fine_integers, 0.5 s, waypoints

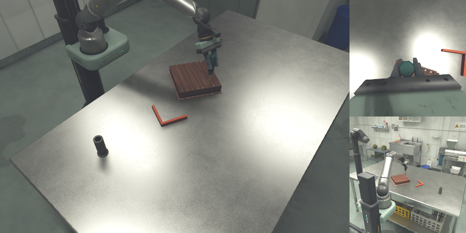R 762 159 190, 48 -12 -87, -24 -97 0, 28. Base. Camera 1251 -703 933, -42 51 -75, 76 64 0
76159,15876,18994,29525,-3588,7811,2848,0,0,0

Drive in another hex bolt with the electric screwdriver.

76169,15872,18389,29568,-3606,7698,0,0,-1,0
